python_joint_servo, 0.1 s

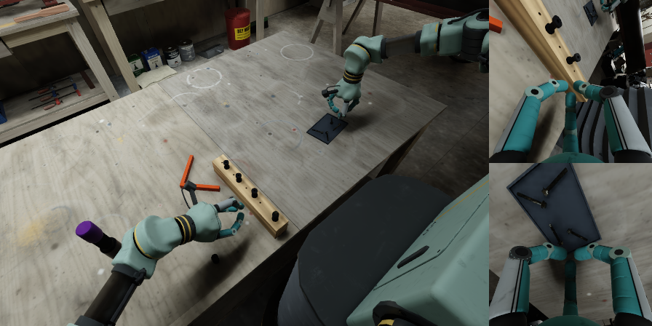R joints 94 58 -119 80 -105 76 -131, 509 -456 47, 0 0 -100, 64 -77 0, 13, tips 0 -15 133, 12 7 132, -13 7 132. L joints 52 58 -75 113 -78 47 -75, 406 105 94, 1 -85 -53, 0 -53 85, 11, tips 0 14 147, 12 -6 147, -12 -6 146. Torso joints 338. Base. Camera 151 245 661, 51 -35 -78, -61 -79 -5
right.servo_j([1.632, 1.010, -2.079, 1.388, -1.824, 1.328, -2.292])
right.gripper.move(0.013)
right.move_thumb(0.000, -0.015, 0.133)
right.move_index(0.012, 0.007, 0.132)
right.move_middle(-0.013, 0.007, 0.132)
left.servo_j([0.908, 1.009, -1.302, 1.965, -1.361, 0.822, -1.307])
left.gripper.move(0.011)
left.move_thumb(0.000, 0.014, 0.147)
left.move_index(0.012, -0.006, 0.147)
left.move_middle(-0.012, -0.006, 0.146)
torso.move(0.338)
base.move(0.000, 0.000, 0.000)

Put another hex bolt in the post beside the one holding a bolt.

right.servo_j([1.594, 0.982, -2.070, 1.381, -1.824, 1.296, -2.255])
right.move_index(0.013, 0.008, 0.133)
left.gripper.move(0.012)
left.move_index(0.012, -0.007, 0.147)
left.move_middle(-0.012, -0.007, 0.146)
